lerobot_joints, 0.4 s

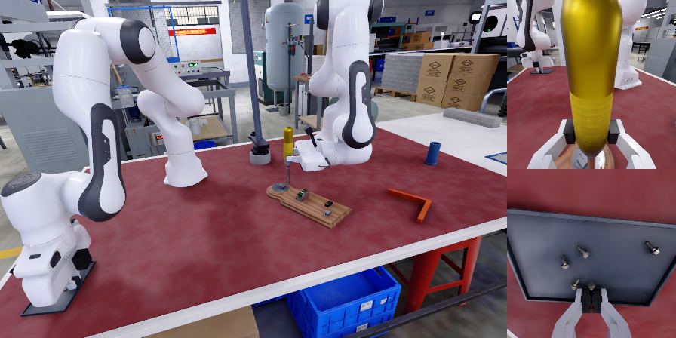R joints -23 36 -8 122 12 23 -123, 538 -655 15, 0 0 -100, -99 11 0, 2. L joints 34 21 -9 151 102 92 10, 315 16 150, -26 -96 1, -96 26 0, 33. Camera 1099 -320 519, -87 22 -44, 28 96 -6
{"right_j1.pos": -22.7, "right_j2.pos": 35.6, "right_j3.pos": -7.8, "right_j4.pos": 121.8, "right_j5.pos": 11.7, "right_j6.pos": 23.5, "right_j7.pos": -123.2, "right_grip.pos": 2, "left_j1.pos": 34.4, "left_j2.pos": 20.5, "left_j3.pos": -8.7, "left_j4.pos": 150.9, "left_j5.pos": 101.5, "left_j6.pos": 91.8, "left_j7.pos": 9.5, "left_grip.pos": 42}

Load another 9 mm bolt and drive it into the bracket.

{"right_j1.pos": -22.5, "right_j2.pos": 33.5, "right_j3.pos": -8.3, "right_j4.pos": 122.2, "right_j5.pos": 11.0, "right_j6.pos": 25.1, "right_j7.pos": -122.8, "right_grip.pos": 7, "left_j1.pos": 34.4, "left_j2.pos": 20.4, "left_j3.pos": -8.8, "left_j4.pos": 150.9, "left_j5.pos": 101.5, "left_j6.pos": 91.8, "left_j7.pos": 9.6, "left_grip.pos": 0}
